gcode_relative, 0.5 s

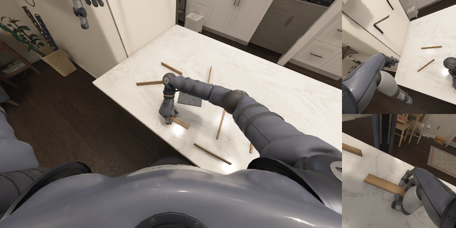R 390 -23 -4, -20 -32 -92, -84 54 0, 11, tips 18 28 106, 18 65 107, 7 44 66, -10 41 58, -21 41 53. L 477 187 464, 0 0 -100, -100 0 0, 96, tips 15 12 123, 21 -106 124, 4 -106 125, -13 -107 122, -28 -104 102. Base. Camera 114 -1 594, 47 -1 -89, -2 -100 0

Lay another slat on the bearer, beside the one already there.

T1 G91 G1 X0.8 Y0.3 Z20.1 A0.0 B0.0 C0.0 S0.0
T1 M100 (index) -0.3 -1.1 -0.2
T1 M100 (middle) 0.0 1.0 -1.9
T1 M100 (ring) -0.9 0.8 -0.4
T1 M100 (little) 0.2 0.6 -1.4
